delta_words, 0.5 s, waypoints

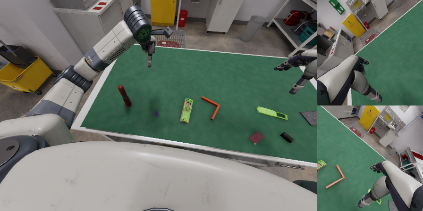R 473 289 283, 0 100 0, 15 0 99, 96, tips 15 -12 123, 21 106 124, 4 106 125, -13 107 122, -28 104 102. L -38 363 508, 0 100 0, -15 0 -99, 72, tips 15 12 123, 16 -105 124, 6 -44 75, -10 -40 67, -22 -39 61. Base. Head 9 60. Camera 657, 0 87 50, 100 0 0

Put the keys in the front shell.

R left 15 down 10 away 5 ccw 4 tipright 1 L right 2 down 17 near 14 cw 3 close 24t500485500i499521492m500500500r500500500l500500500 E499500
